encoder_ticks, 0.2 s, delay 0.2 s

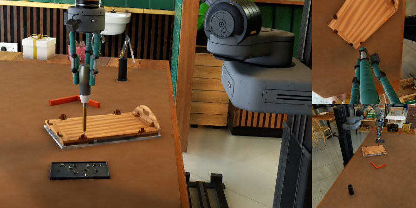R joints -47 80 42 82 -17 66 12, 530 -119 200, 0 1 -100, -90 -44 -1, 37. Torso joints 789. Base. Camera 337 1227 528, -1 -96 -28, -100 -1 6
1510,2962,2527,2976,1850,2801,2186,37,789,0,0,2048

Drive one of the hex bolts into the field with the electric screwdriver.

1503,2969,2536,2982,1856,2782,2192,20,789,0,0,2048
